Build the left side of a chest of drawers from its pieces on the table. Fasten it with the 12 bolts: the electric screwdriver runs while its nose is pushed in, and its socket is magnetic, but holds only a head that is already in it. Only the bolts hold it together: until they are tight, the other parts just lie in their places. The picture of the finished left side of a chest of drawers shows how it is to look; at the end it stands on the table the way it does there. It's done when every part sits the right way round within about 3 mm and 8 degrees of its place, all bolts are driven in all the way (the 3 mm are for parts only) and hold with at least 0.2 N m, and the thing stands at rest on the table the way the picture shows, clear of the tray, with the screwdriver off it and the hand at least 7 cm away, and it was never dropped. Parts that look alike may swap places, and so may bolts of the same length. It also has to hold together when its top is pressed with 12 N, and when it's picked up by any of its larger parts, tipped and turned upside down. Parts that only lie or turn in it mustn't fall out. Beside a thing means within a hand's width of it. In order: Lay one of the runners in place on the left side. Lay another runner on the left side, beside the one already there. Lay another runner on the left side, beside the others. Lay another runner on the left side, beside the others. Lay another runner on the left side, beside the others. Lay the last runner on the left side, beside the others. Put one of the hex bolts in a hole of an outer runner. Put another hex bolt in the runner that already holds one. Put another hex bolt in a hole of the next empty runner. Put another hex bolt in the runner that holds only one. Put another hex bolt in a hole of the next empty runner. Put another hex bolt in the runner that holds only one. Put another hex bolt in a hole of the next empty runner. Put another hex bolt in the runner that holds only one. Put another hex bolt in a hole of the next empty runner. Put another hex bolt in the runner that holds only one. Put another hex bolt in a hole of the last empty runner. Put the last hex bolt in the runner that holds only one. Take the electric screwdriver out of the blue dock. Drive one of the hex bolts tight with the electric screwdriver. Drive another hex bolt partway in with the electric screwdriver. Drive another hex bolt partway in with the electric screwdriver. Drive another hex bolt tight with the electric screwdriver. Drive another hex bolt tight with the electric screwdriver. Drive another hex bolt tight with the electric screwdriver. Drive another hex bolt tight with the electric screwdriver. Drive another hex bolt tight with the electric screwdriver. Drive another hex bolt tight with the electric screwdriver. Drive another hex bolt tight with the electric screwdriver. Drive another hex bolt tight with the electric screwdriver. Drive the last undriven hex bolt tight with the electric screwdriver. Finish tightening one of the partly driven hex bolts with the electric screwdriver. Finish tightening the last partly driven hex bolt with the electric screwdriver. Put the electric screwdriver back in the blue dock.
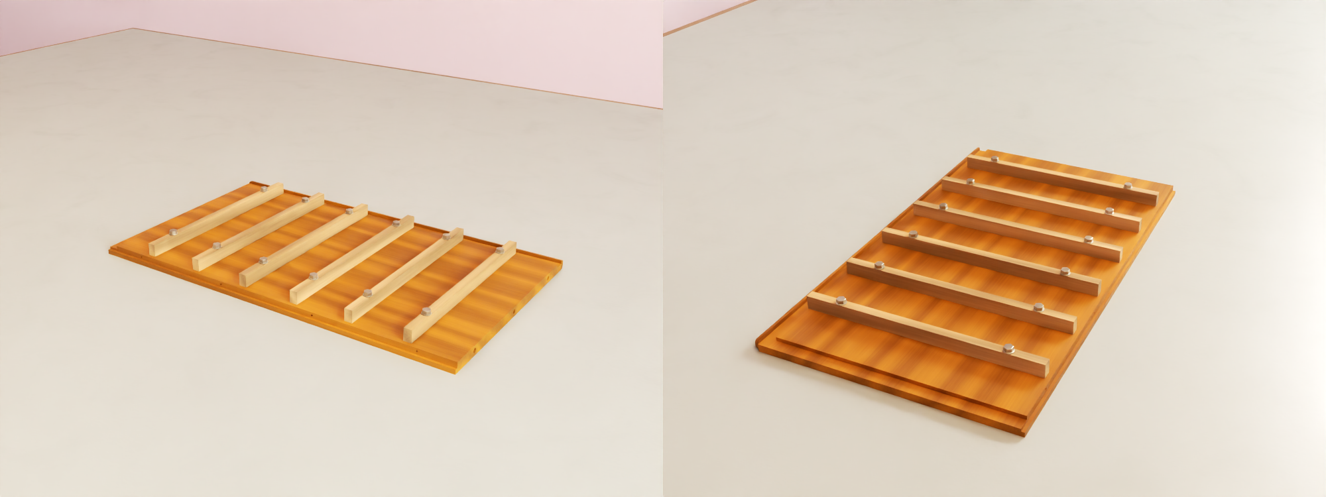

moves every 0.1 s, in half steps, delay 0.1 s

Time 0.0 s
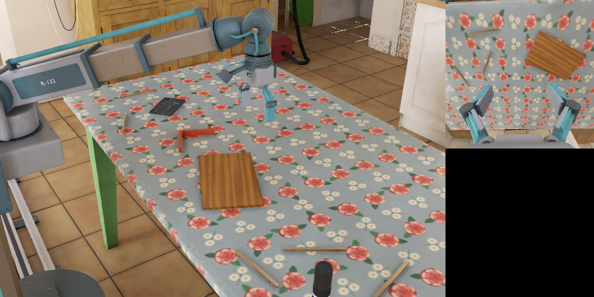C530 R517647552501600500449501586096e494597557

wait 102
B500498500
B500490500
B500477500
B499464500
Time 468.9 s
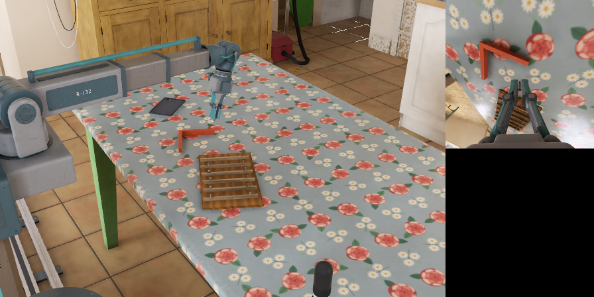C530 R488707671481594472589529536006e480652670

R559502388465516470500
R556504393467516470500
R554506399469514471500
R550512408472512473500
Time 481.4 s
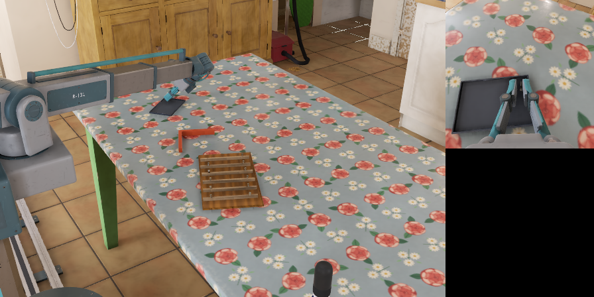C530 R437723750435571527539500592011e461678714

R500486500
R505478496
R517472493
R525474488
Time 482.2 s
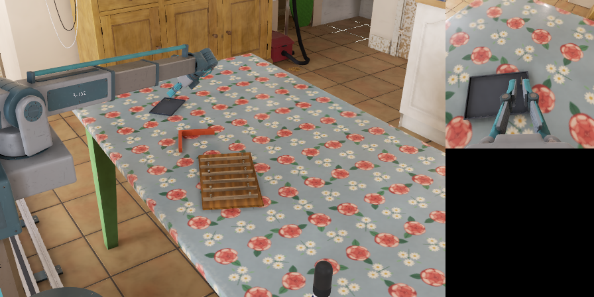C530 R441717748435571527539500592011e464673712

hold
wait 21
R497500500500502500500
R488504506500506500500
R480508511500510500500
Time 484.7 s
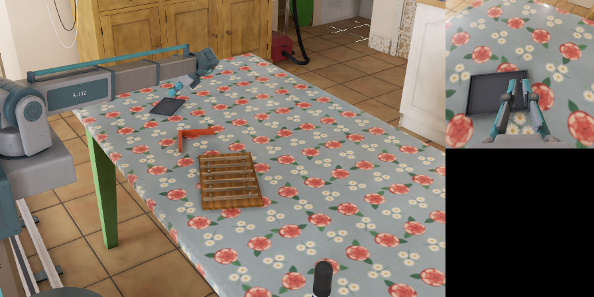C530 R442717748435571527539501592011e465672712

R474516516500512500500
R475522514500512500500
R483526510
R492526504
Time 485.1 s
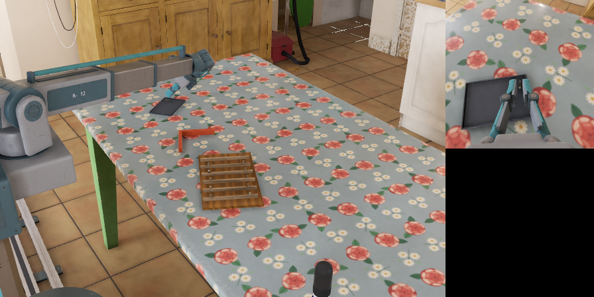C530 R438719750437571531544501590011e461674711

R498522503
R500518500500502500500
R500510500
hold
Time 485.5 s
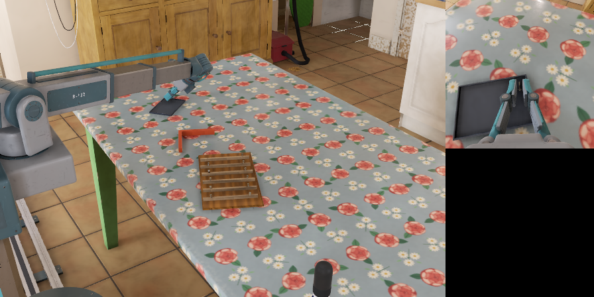C530 R437723751437571532546501589011e459678711

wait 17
R499504502
hold
hold
hold
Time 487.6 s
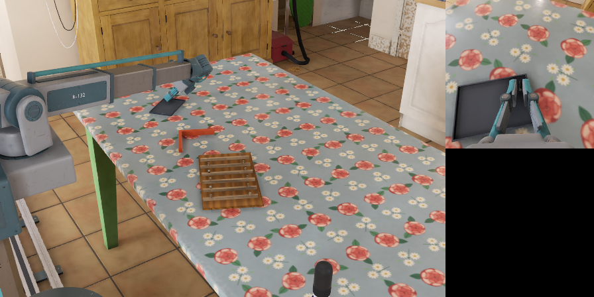C530 R437723750437571533547500589011e459678711

hold
hold
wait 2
R499502502500500500494
hold
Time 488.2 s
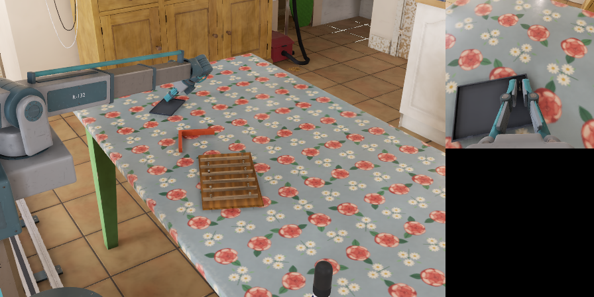C530 R437724750437571532547501589011e459678711

hold
R500502500
hold
hold
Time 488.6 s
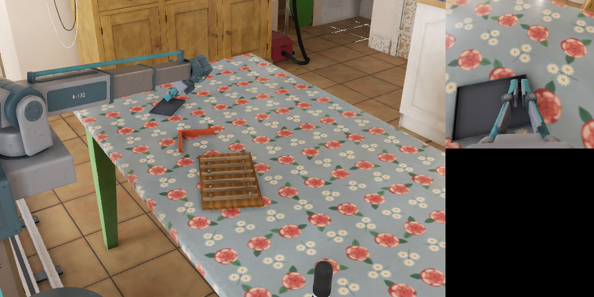C530 R437724751437571533547501589006e459678711

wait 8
R500492500
R503478500
R506458487497500498500
R509444470491502496500
R518442444480506493500
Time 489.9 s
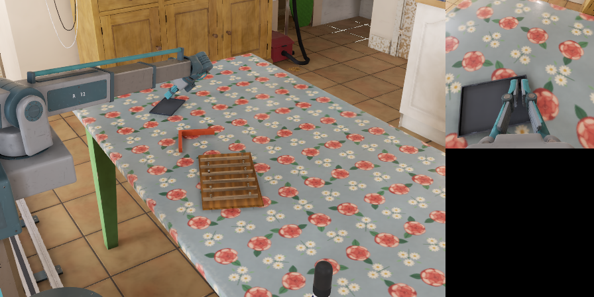C530 R438720750438572532547501588006e459676711

R526450421470510491500
R534460404462514488500
R539470393459516486500
R542480385457516484500
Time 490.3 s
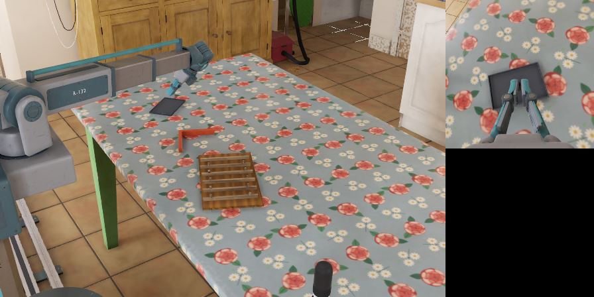C530 R442711737444579523552513584006e460664704

R544488382458516483500
R544494382458518483500
R543494383459518481500
R543494383458520480500
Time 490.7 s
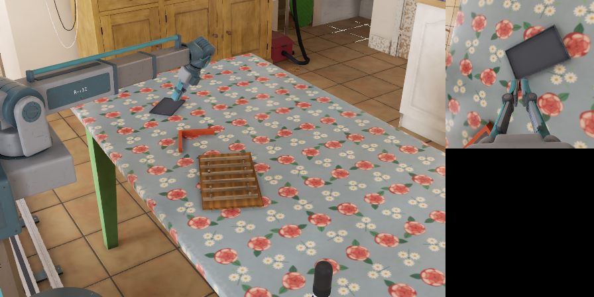C530 R449709717453588508562526574006e461657694

R543494383459518478500
R542496385460520477500
R542496385460520477500
R540496384461520475500
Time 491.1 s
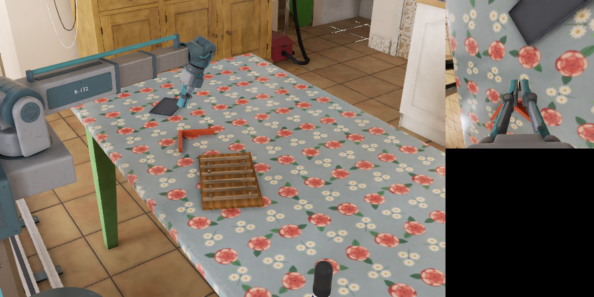C530 R457708698464593492574533559006e461654684

R538498383462520474500
R540500381462520474500
R542500381464520472500
R543500383465518470500
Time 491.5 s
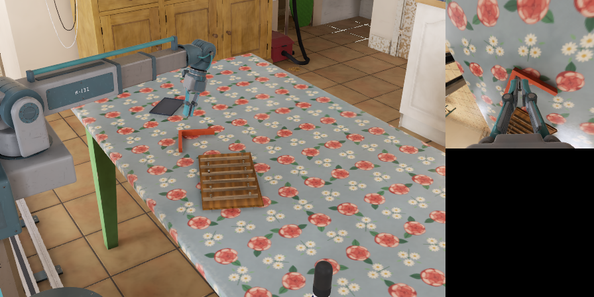C530 R463708678476594476585533542006e460652674

R543498383465518470500
R542498385467518470500
R542498385467520470500
R541502387469518468500
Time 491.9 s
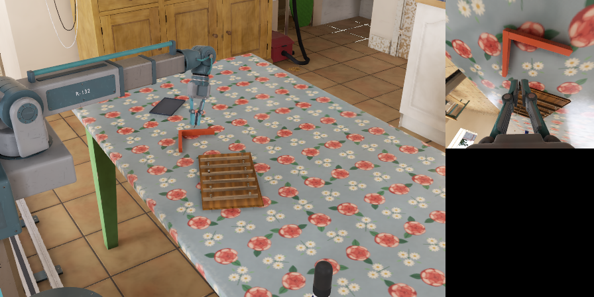C530 R470707658488591460593524527006e459653665

R537506392470516469500
R533512401474514472500
R532516410476514471500
R528524422480512476500
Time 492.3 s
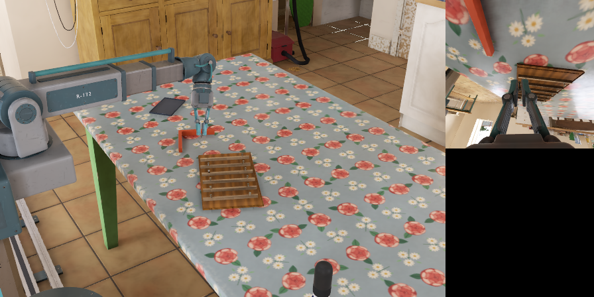C530 R476708641498585447598511514006e459657655

R524532434483510478500
R519538452489506485500
R511540471492502490500
R505538486
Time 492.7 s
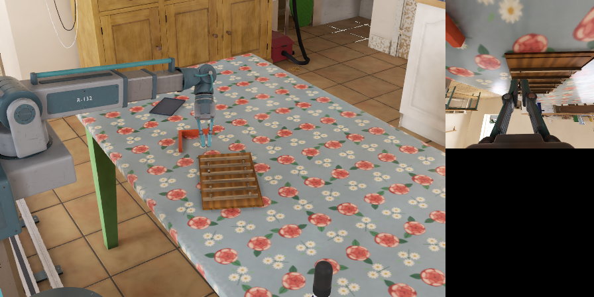C530 R480714630504580439600501508006e459663649

R501534496
R500524497
hold
hold
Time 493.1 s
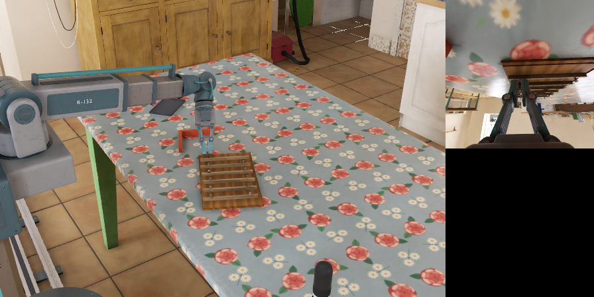C530 R481719629505579439600500508006e458668648

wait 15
R500502503
hold
hold
hold
hold
hold
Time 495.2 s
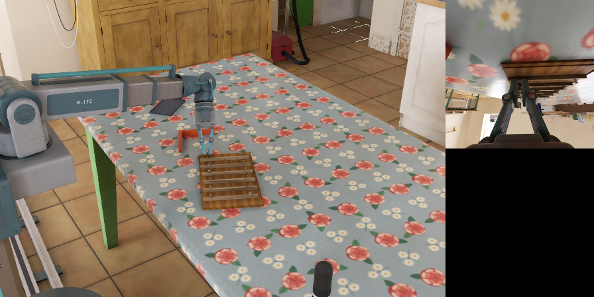C530 R481719629505579439600500508006e458669649

hold
hold
hold
R501502498
hold
hold
R500500500
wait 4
R500502500
R500504500
R500506500
hold
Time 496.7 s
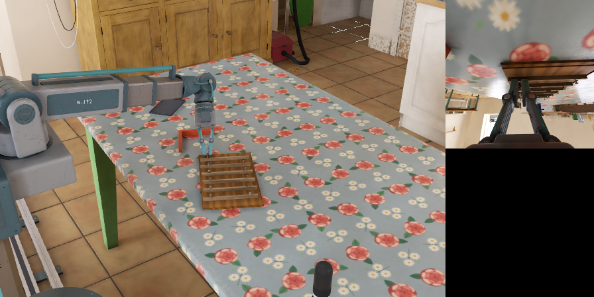C530 R481720629505579439600500508006e458669648

hold
hold
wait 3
R500504500
R500508500498502499500
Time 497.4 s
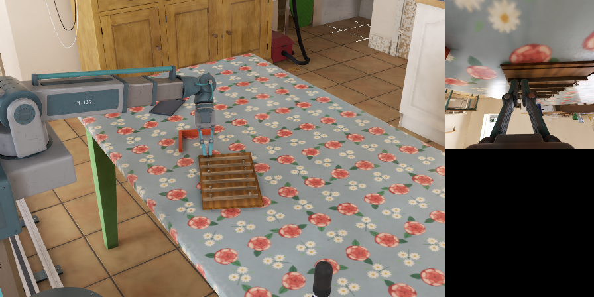C530 R481720629505579439600500508006e458670648

R500510500
R500510500
R500508500500500500500
hold
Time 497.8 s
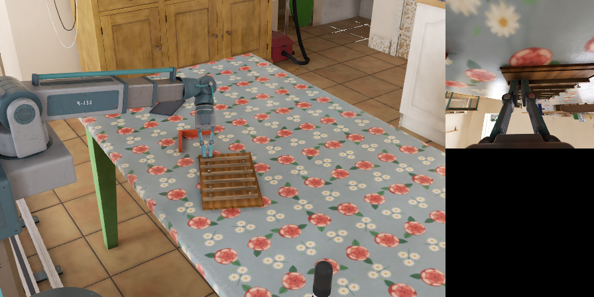C530 R481722629505578438600500507006e458671649

hold
hold
hold
hold
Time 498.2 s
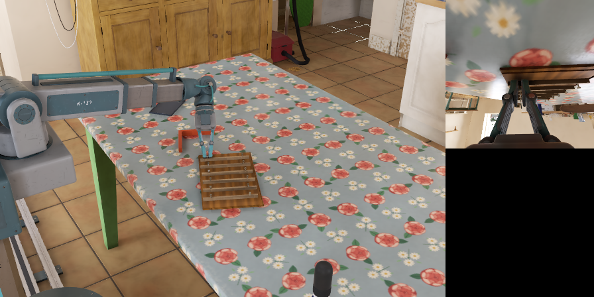C530 R481722629505578438600500508006e458672649

hold
R502502501
R502502501502500501500
hold
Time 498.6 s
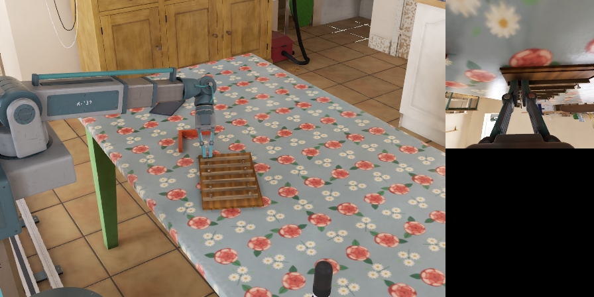C530 R481722629505578438600500508006e458672649

hold
hold
hold
hold
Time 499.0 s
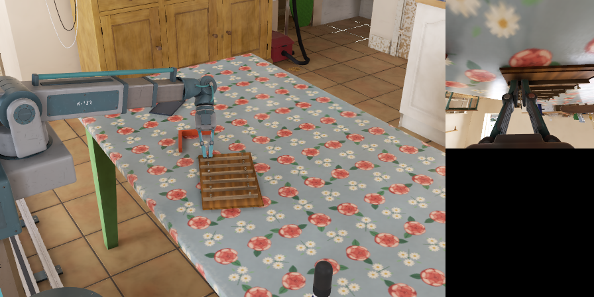C530 R481722629505578438600500508006e459672649

hold
R502502501500500500505
hold
hold
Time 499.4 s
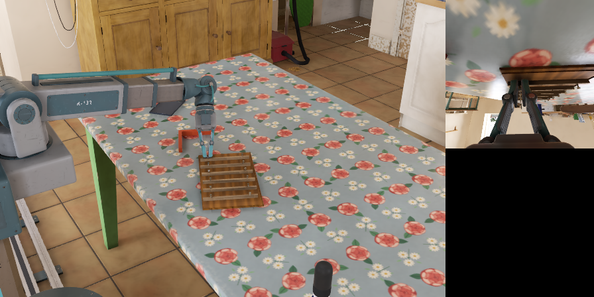C530 R481722629505578438600500508006e459672649

hold
R501500498502500501497
hold
hold
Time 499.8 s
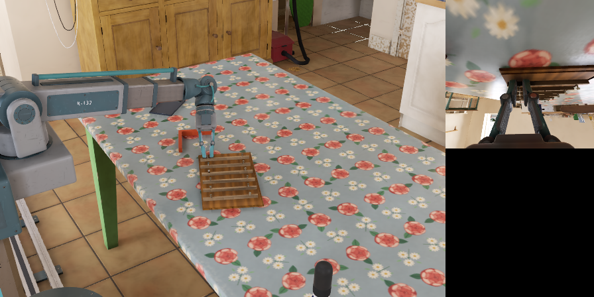C530 R481722629505579438600500508011e459672649

R500500500
R500500500500500500504
hold
hold
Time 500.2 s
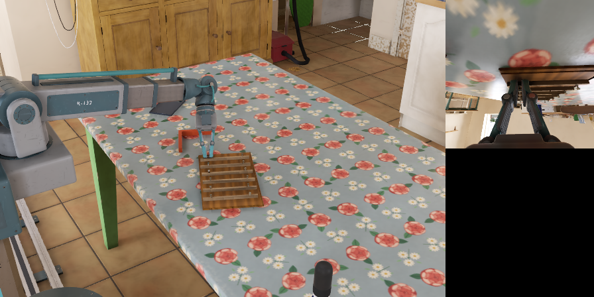C530 R481722629504579439600500508008e459672649

hold
hold
hold
hold
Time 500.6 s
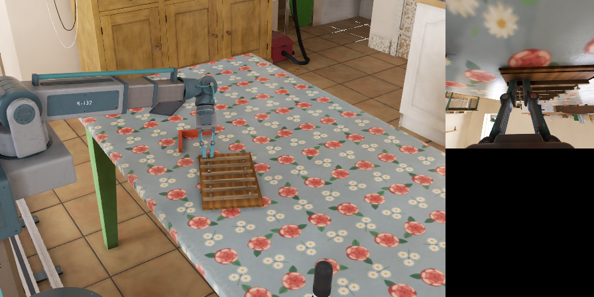C530 R481722629504579438600500508011e459672649

hold
hold
hold
hold
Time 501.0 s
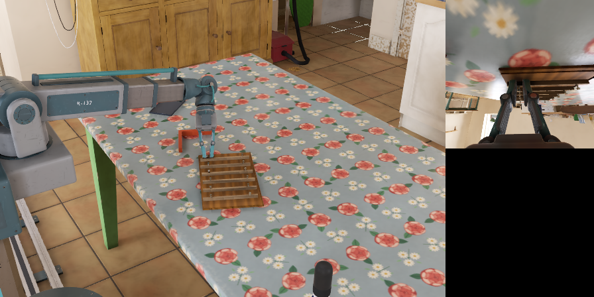C530 R481722629504579438600500508011e459672649

hold
hold
hold
hold
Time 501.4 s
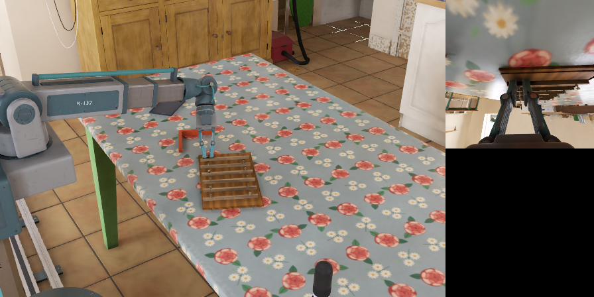C530 R481722629504579438600500508011e459672649

hold
hold
hold
hold
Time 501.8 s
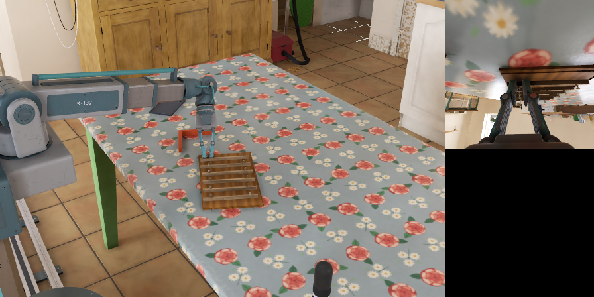C530 R481722629504579438600500508011e459672649

hold
hold
hold
hold
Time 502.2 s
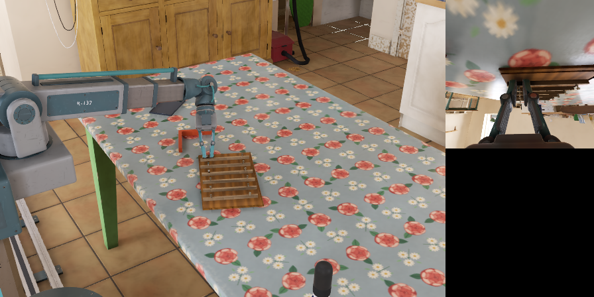C530 R481722629504579438600500508011e459672649

hold
hold
hold
hold
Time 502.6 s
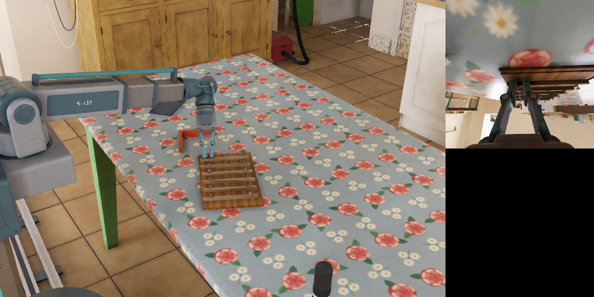C530 R481722629504579438600500508011e459672649

hold
hold
hold
hold
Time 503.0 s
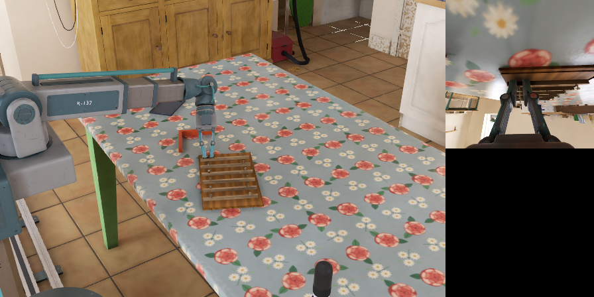C530 R481722629504579438600500508011e459672649

hold
hold
hold
hold
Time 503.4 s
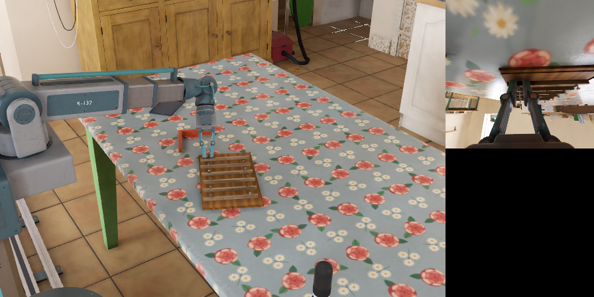C530 R481722629504579438600500508011e459672649

hold
hold
hold
hold
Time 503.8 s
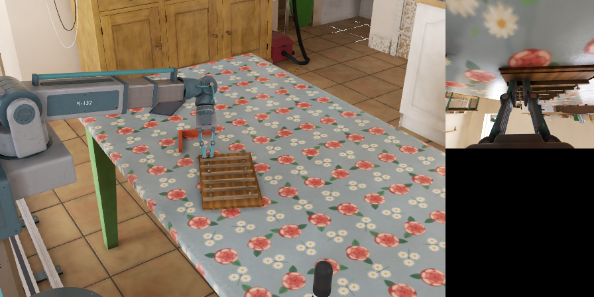C530 R481722629504579438600500508011e459672649

hold
hold
hold
hold
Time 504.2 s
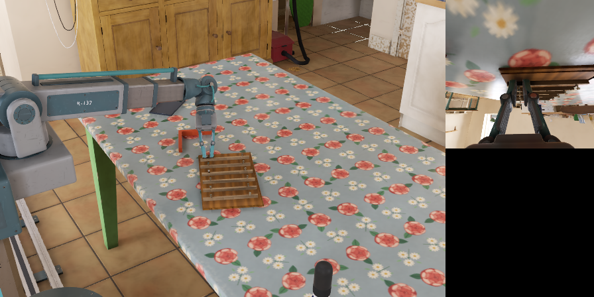C530 R481722629504579438600500508011e459672649

hold
hold
hold
hold
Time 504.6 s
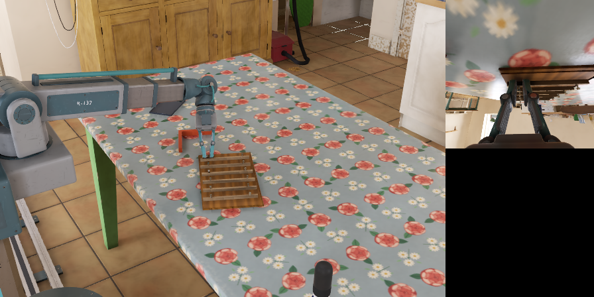C530 R481722629504579438600500508011e459672649

hold
hold
hold
hold
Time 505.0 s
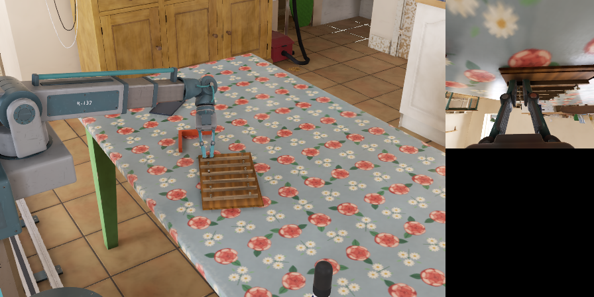C530 R481722629504579438600500508011e459672649

hold
hold
hold
hold
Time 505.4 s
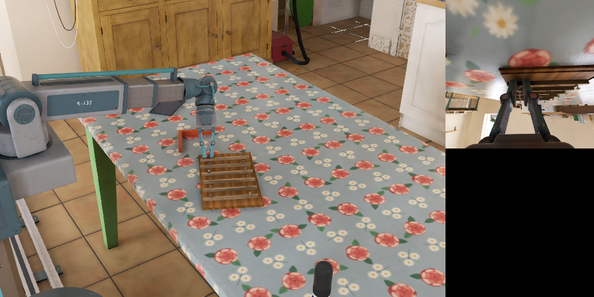C530 R481722629504579438600500508011e459672649

hold
hold
hold
hold
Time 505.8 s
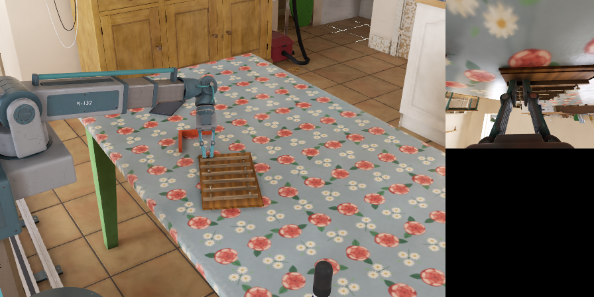C530 R481722629504579438600500508011e459672649

hold
hold
hold
hold
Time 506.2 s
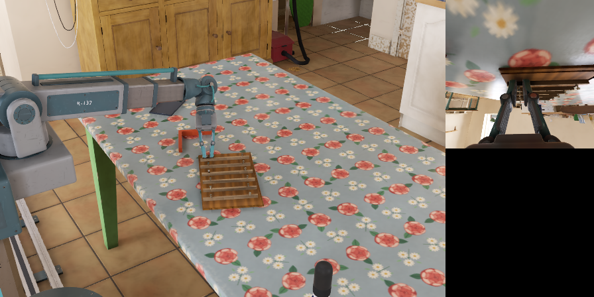C530 R481722629504579438600500508011e459672649

hold
hold
hold
hold
